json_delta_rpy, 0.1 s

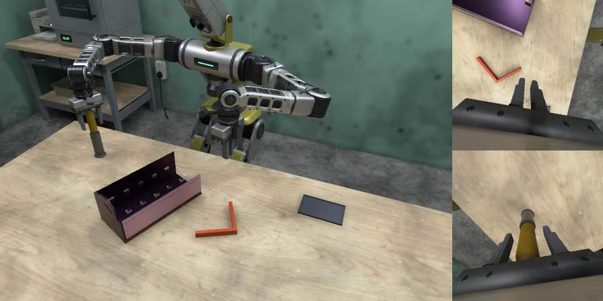R 473 -306 153, 0 1 -100, 99 -17 0, 62. L 400 291 199, 0 0 -100, -100 7 0, 13. Base. Camera 1136 759 824, -69 -44 -58, -55 84 1

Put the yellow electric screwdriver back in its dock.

{}
